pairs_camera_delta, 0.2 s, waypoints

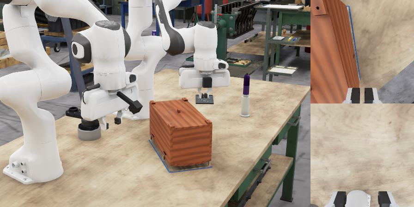R -125 55 1288, 0 95 31, -62 25 -74, 42. L 194 -34 1781, 0 95 31, 99 -5 14, 6. Camera 757, -1 -95 -32

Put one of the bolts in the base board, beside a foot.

R: position x=+0 y=-1 z=+0 rotation rx=+0.0 ry=+0.3 rz=+0.1 | L: position x=+20 y=-6 z=+51 rotation rx=+0.3 ry=-1.1 rz=-0.8 grip=+2
